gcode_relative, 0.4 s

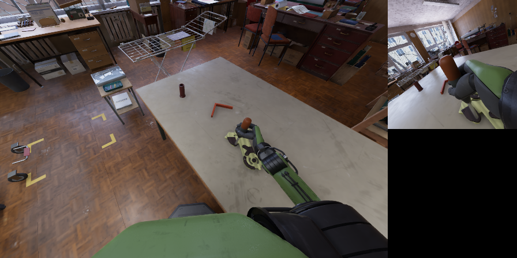R 478 -257 915, 63 62 -46, 75 -65 15, 3, tips 15 45 122, 24 65 123, 6 61 123, -10 44 57. Base. Head -5 54. Camera 122 -6 1435, 59 -5 -81, -9 -100 0

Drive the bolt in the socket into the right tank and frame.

G91 G1 X-0.5 Y0.0 Z-1.5 A0.0 B0.0 C0.0 S0.0
